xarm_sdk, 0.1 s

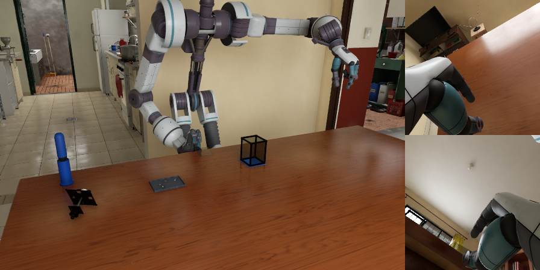R 371 -155 1, 99 -16 -1, 1 0 100, 16, tips 21 33 153, 23 84 155, 9 54 93. L 618 439 294, 0 0 -100, -98 -18 0, 19, tips 21 -31 153, 23 -85 155, 8 -54 93. Base. Camera 1623 -660 522, -87 36 -33, 38 92 0
right.set_servo_cartesian([371.4, -154.6, 1.3, 90.3, 0.2, 81.1])
right.set_gripper_position(115)
right.move_thumb(21.0, 32.6, 152.7)
right.move_index(22.7, 83.5, 154.6)
right.move_middle(8.9, 54.5, 92.9)
left.set_servo_cartesian([617.7, 439.0, 294.0, 179.9, 0.2, -79.4])
left.set_gripper_position(133)
left.move_thumb(21.4, -30.7, 153.1)
left.move_index(22.8, -85.1, 155.1)
left.move_middle(8.3, -54.4, 92.8)
base.move(0.0, 0.0, 0.0)

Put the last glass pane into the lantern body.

right.set_servo_cartesian([374.5, -154.8, 0.3, 90.3, 0.2, 81.1])
right.set_gripper_position(116)
right.move_thumb(21.1, 32.4, 152.7)
right.move_index(22.5, 83.6, 154.5)
right.move_middle(8.9, 54.5, 92.2)
left.set_gripper_position(130)
left.move_thumb(21.5, -30.4, 153.2)
left.move_index(22.7, -84.8, 155.0)
left.move_middle(8.0, -54.5, 92.2)
